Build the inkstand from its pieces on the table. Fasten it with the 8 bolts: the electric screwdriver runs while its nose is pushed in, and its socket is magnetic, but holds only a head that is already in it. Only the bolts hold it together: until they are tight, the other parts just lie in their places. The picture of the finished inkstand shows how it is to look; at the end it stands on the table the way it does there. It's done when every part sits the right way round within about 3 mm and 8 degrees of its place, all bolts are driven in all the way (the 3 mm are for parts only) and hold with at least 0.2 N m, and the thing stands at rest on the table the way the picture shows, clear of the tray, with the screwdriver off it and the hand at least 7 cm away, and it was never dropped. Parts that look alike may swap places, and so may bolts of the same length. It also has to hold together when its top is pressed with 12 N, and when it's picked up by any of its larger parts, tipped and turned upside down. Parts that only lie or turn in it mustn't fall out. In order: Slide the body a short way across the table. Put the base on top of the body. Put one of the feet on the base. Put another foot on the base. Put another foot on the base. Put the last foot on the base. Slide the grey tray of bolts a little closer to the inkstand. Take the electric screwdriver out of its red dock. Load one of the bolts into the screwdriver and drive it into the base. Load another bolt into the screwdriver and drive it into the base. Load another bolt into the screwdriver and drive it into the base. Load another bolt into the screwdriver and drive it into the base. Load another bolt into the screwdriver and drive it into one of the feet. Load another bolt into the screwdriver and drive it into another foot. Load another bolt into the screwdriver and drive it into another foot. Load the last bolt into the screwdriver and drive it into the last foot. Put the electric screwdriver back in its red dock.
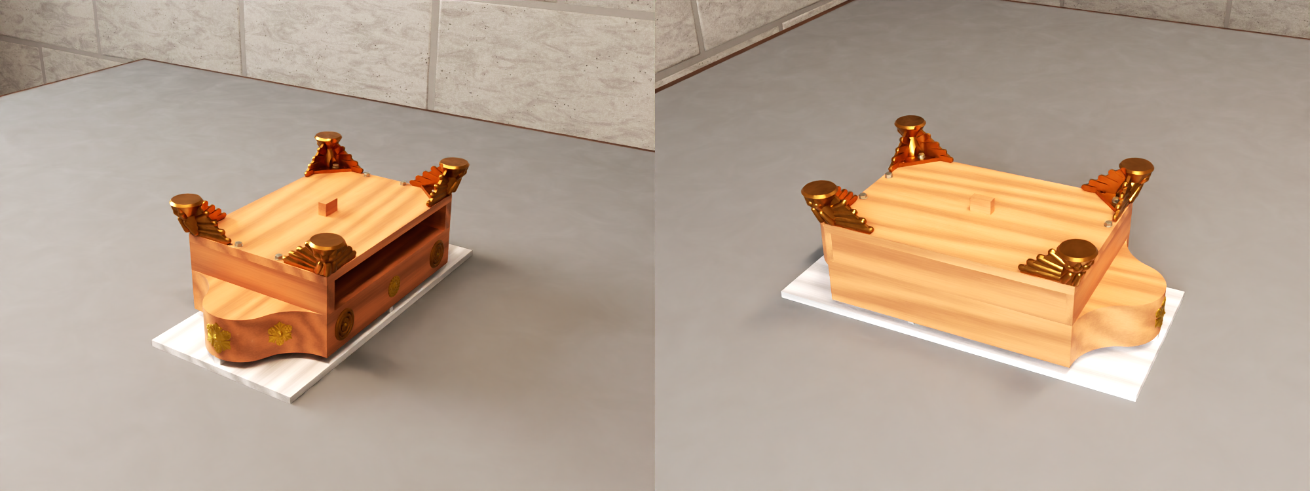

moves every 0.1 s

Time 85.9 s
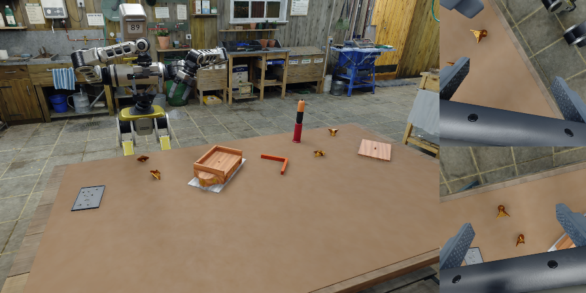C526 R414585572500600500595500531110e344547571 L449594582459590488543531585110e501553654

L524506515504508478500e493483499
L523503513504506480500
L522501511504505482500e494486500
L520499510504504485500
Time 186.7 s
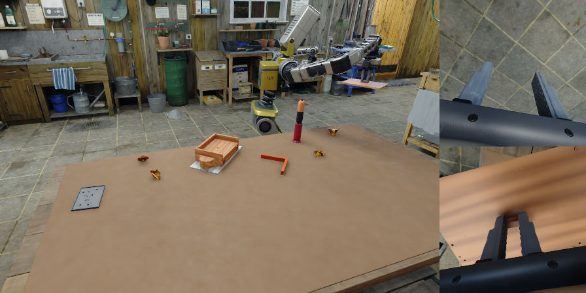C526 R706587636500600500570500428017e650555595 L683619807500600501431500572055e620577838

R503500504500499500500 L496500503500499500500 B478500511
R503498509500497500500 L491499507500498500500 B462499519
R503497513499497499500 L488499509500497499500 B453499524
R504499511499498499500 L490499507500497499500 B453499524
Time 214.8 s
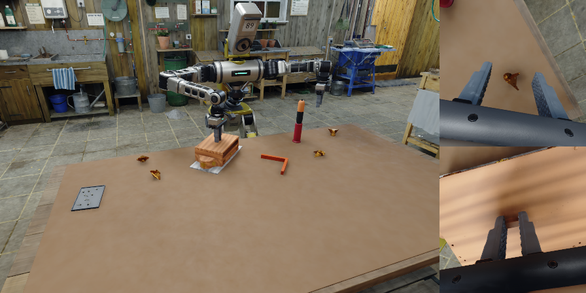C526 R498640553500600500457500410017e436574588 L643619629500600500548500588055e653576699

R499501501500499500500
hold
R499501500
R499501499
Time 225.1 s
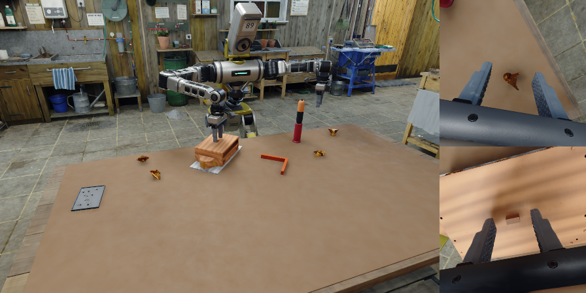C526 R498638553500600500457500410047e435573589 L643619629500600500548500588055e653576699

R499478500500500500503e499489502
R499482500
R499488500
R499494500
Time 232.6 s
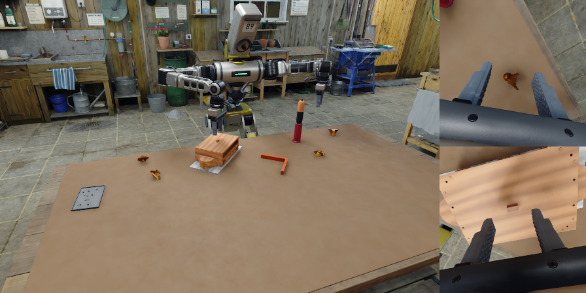C526 R497629553500600500457500410050e435569589 L643619629500600500548500588055e653576699

B508500500
B515500500
B515500500
hold
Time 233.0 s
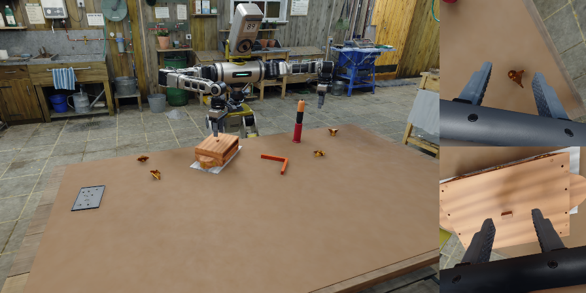C526 R499629549500600500457500410050e436569585 L644619625500600500548500588055e655576694

hold
hold
hold
hold
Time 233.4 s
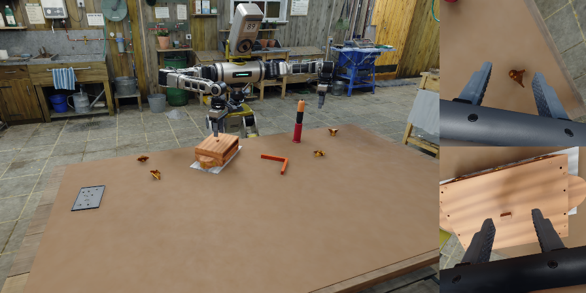C526 R499629549500600500457500410050e436569585 L644619624500600500548500588055e655576694

hold
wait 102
L500500498500498500500
L499499496500494500500
L499497492500488500500
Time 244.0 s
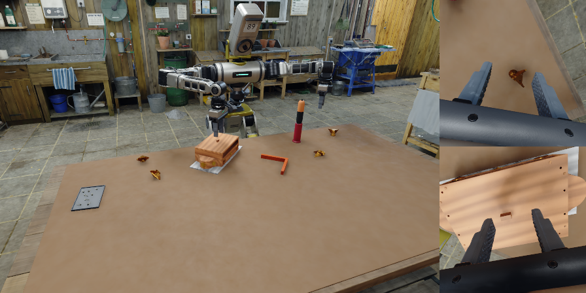C526 R499629549500600500457500410050e436569585 L644619623500600500544500590055e655576693

L499495488500481500505
L497494483500475500500
L495495480500471500497
L495497478500468500500
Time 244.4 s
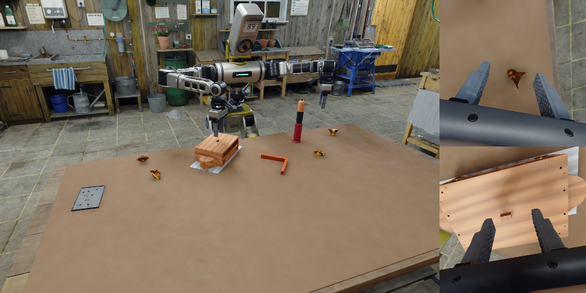C526 R499629549500600500457500410050e436569585 L643617618500600500516500599060e656573686

L495500478500467500500
L495503477500467500500
L495504477500468500500
L495504477499468500500e499492479
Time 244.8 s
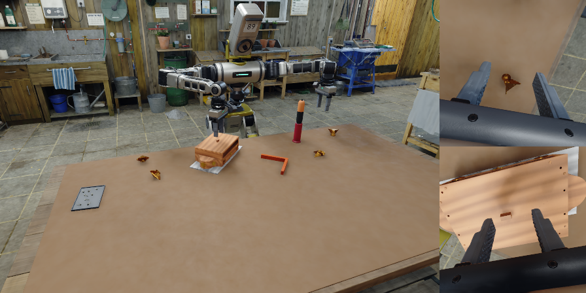C526 R499629549500600500457500410050e436569585 L641617607500600500463500593057e656571676

L495504477499467500506
L496505477500467500500
L495506477500468500500
L495506476500468499500e495495478
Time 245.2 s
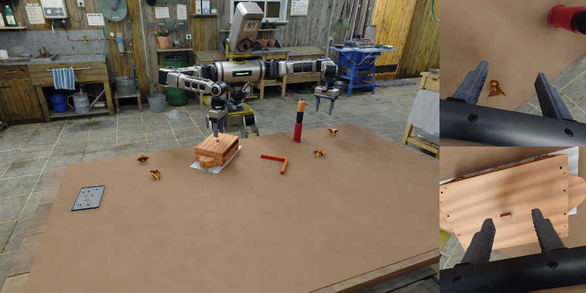C526 R499629549500600500457500410050e436568585 L639619597500600500424500565063e655569667

L495506477499467499500
L496507477499467500500
L497509478500468500500
L498510478500468500500
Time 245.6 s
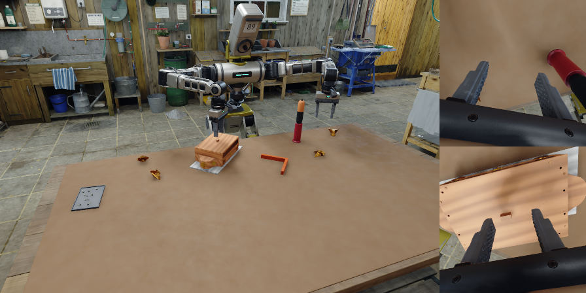C526 R499629549500600500457500410050e436569585 L637623587500600500402500521063e652568657

L497510477500467500500
L497510477500467500500
L497511478500468500500e491499479
L496513478499468499500
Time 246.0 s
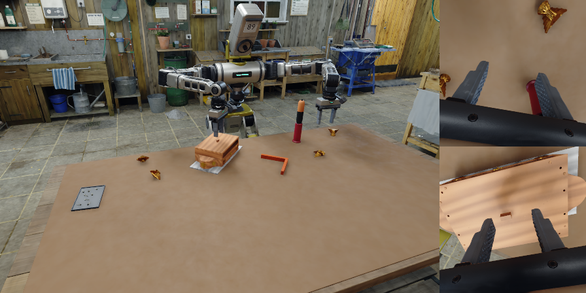C526 R499629549500600500457500410050e436569585 L635627577500600500404500473063e649568648

L495515478499467499500
L495517478500467500500
L496517477500468500500
L497518477500468500500
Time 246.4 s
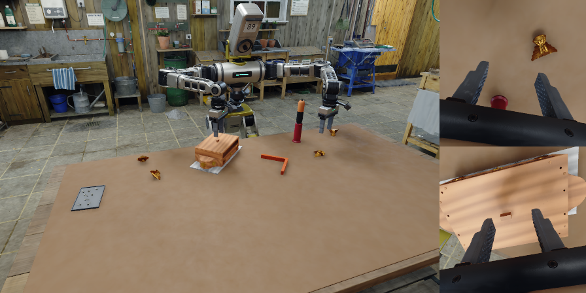C526 R499629549500600500457500410050e436569585 L633634567501600500428501431063e644570638

L497520477499467500500
L496521478499470500500
L496520481500474499500
L497516485500480499500
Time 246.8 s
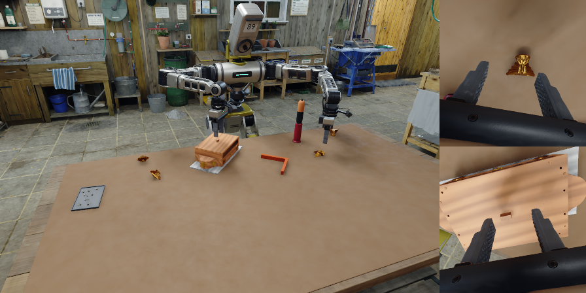C526 R499629549500600500457500410050e436569585 L632642559500600500461500408063e637575629

L498511490499486500500
L499506495499492500500
L500502498
hold
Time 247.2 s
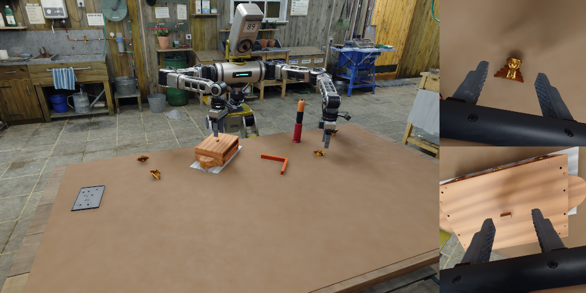C526 R499629549500600500457500410050e436569585 L631646555501600500479500402063e634577626

hold
hold
L500500500
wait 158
L500501500500500500503
L500503500
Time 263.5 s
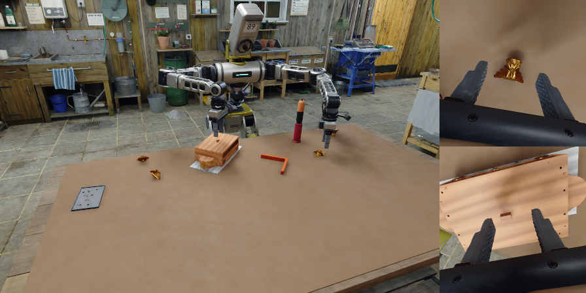C526 R499629549500600500457500410050e436569585 L631646555501600500478500402066e634577626

L500507500500500500489
L500510499
L501513499500501500481
L500515499
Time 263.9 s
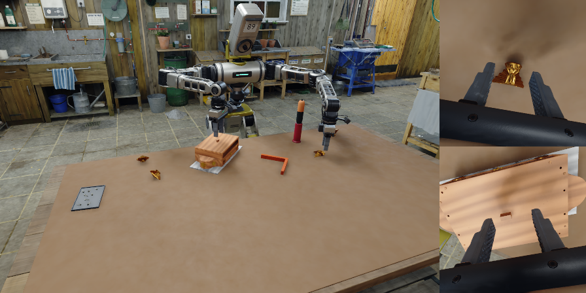C526 R499629549500600500457500410050e436569585 L632651555501600500477500403047e634579625

L500516499500500500495
L500515499
L500514500500500500497
L500512500
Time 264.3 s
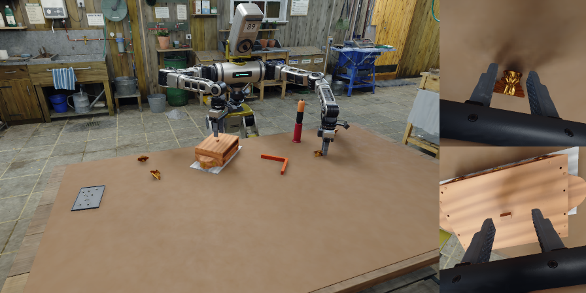C526 R499629549500600500457500410050e436569585 L631658555501600500477500403040e632583624

L500509500
L500506500
L500503500
hold
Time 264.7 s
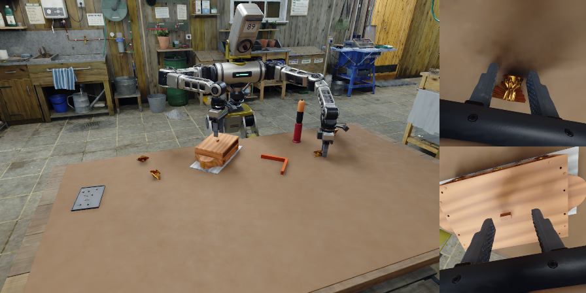C526 R499629549500600500457500410050e436569585 L631660555501600500477500403040e632584624

L500500500500500500503
hold
L500500499500500500495
hold
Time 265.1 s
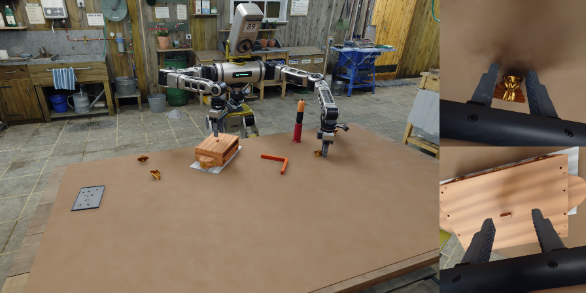C526 R499629549500600500457500410050e436569585 L631660554501600500478500403038e632584624

hold
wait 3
L500500500500500500462
hold
hold
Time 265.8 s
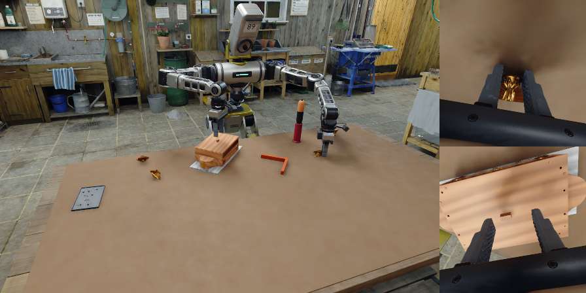C526 R499629549500600500457500410050e436569585 L631660554501600500477500403027e632584624

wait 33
R502498502500500499500 L500498500
R505494505501501497500 L500494500
R510487511502503494505 L499487500
R516479519503504491500 L498478501500501500500
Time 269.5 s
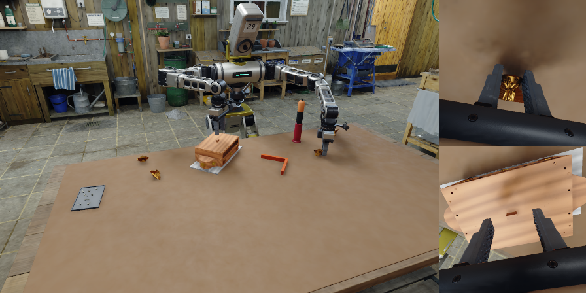C526 R501626551505600501455503411055e435569585 L631657554501600500477500403027e632583624

R523472525504505488500 L496471502499503502500e507481506
R529469528505506486500e495494504 L493464503498506505500
R531468529506506485500 L487461506497511507500
R531469529507505485500 L480462509496516510500
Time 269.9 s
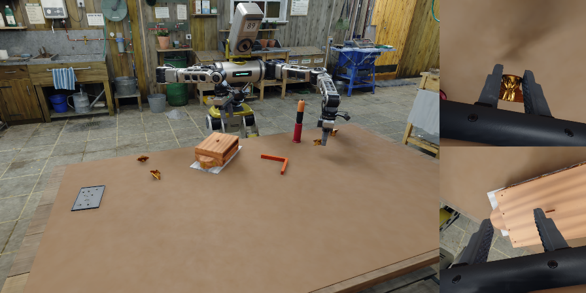C526 R513614562524597507450518415055e433567587 L628643556495600497468496405027e637576628

R530465530507505485505 L475459511493520513500e516485521
R529464531507506485500e497494503 L473461514491523515500
R529463531508506485503 L471462515490525516500e516495523
R529464531508505485500 L467462514487525516500
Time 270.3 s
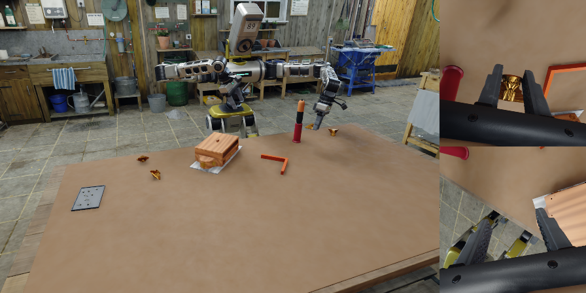C526 R526598575546588513450538422059e432564588 L616626561473596490442475422027e644570638

R527467531508505485500 L466467515486525515500
R526464530508505485500e499493502 L467464514484524515500
R525465529509505486500 L467464515482523515500
R526468526508504487500 L468465515481522514500
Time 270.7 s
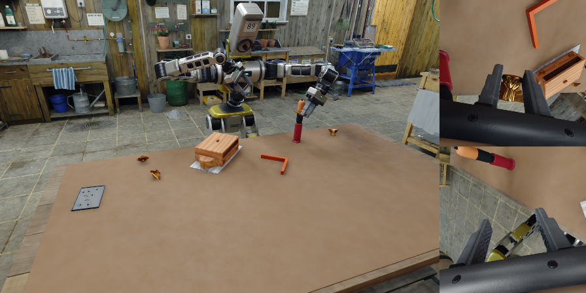C526 R537583588565574519454557432059e433562589 L602611568448584483428446456027e649572647

R523474521507503489500 L468468514479521513500
R516481514505502492500 L467469514478520513500
R509489508503501495500 L467470515477519513500
R504495504 L468471515475517513500
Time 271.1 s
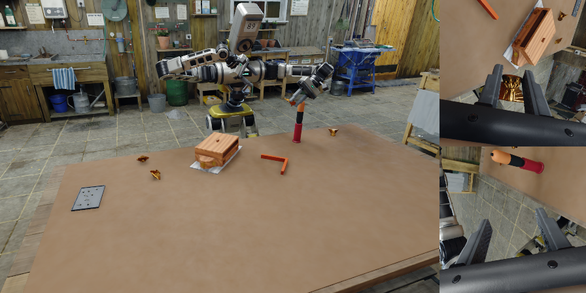C526 R544574595574564521460567438059e435560588 L588597574428565477433426499027e652576653

R501499501 L469472516474516512500
L468473517474514512500
L468474516473512512500
L471476514471511511500
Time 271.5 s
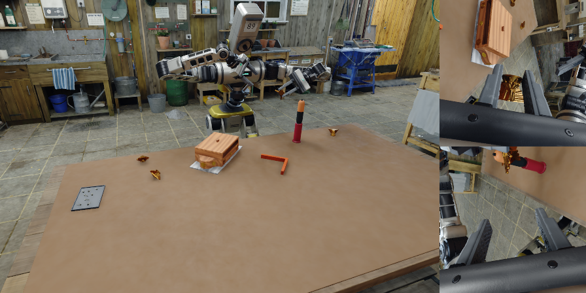C526 R545574595574564522460568438059e435560587 L574586581413541473451424542027e654581659

L472477513470509511500
L472480514470507511500
L473484514472505510500
L476488513474504509500e498517501
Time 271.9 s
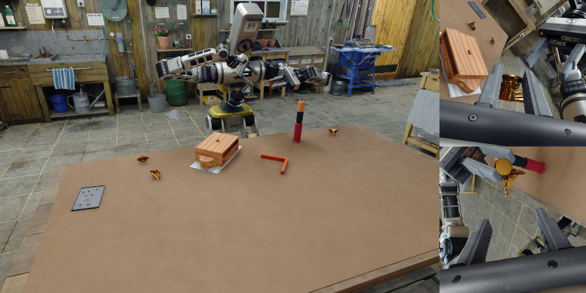C526 R545574595574564522460568438059e435560587 L562577588405514471468444576027e653588661

L481492510479503507500
L486496507485502505500
L492498504491501503500
L497499502496500502500
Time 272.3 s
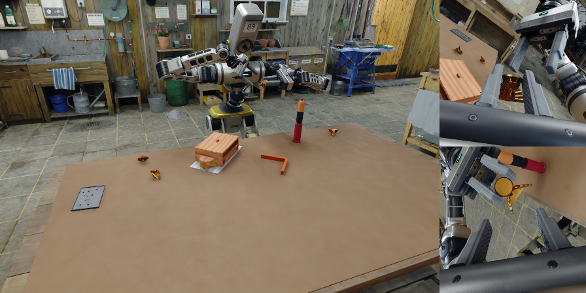C526 R545574595574564522460568438059e435561587 L556575591404500472474462589027e652594660

hold
hold
hold
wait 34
R500500500500500500496
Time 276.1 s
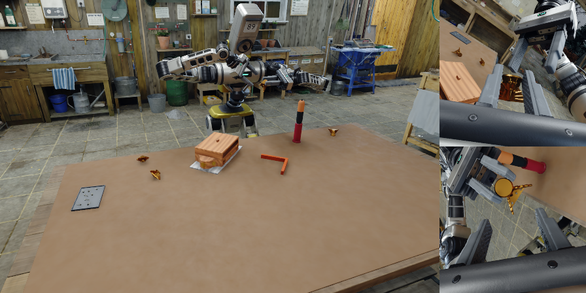C526 R545574595574564522460568438059e435561587 L556575591404499472475462589027e652595660

R501501501
R503502502500500500487
R505503504
R506505504500500499485
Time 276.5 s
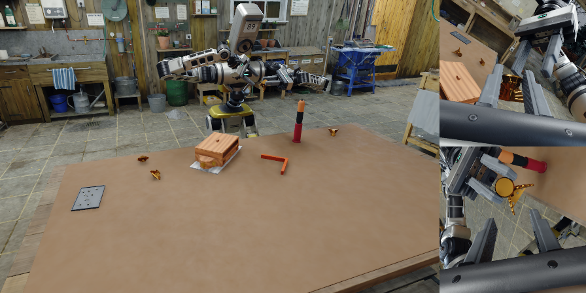C526 R546575597574563522460568438032e436560587 L556575591404499472475462589027e652595660

R507506504
R508507504501499500490e505497498
R508507505
R508507504500500500496
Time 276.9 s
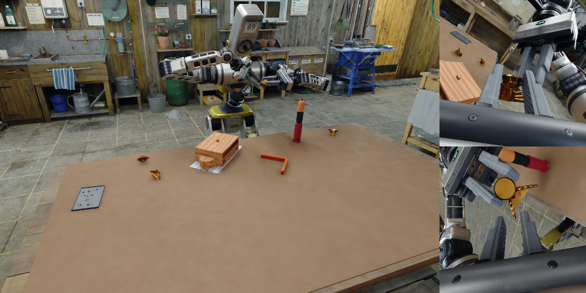C526 R549578598574563523461568438016e438560586 L556575591404499472475462589027e652595660

R509507503
R509507502
R507506502 L500500500
R504505501
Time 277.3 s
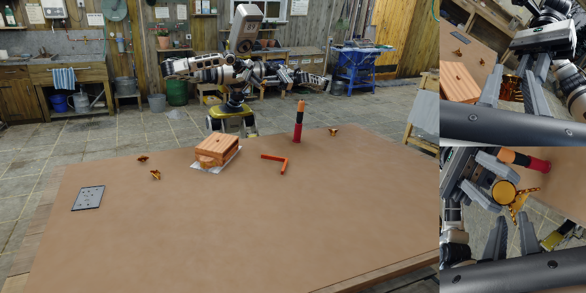C526 R553581599574563523461568438016e441559584 L556575591404499472475462589027e652595660

R503504501
R502502500500500500503
hold
R500500500500500500495
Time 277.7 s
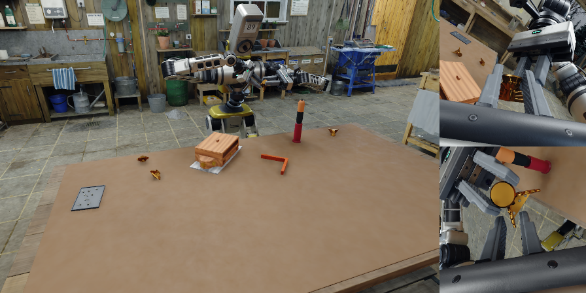C526 R553582599574563523461568438019e442560584 L556575591404499472475462589027e652595660

hold
hold
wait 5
R500500500500500500486
hold
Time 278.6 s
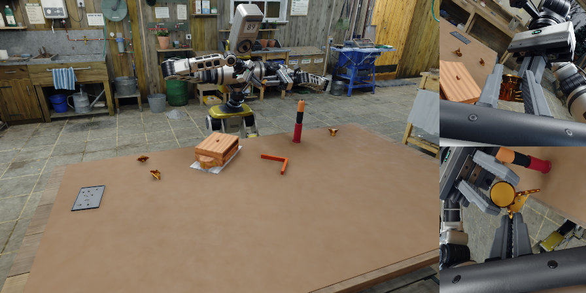C526 R553582599574563523461568438004e442560584 L556575591404499472475462589027e652595660

hold
hold
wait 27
L500500500499500500508
hold
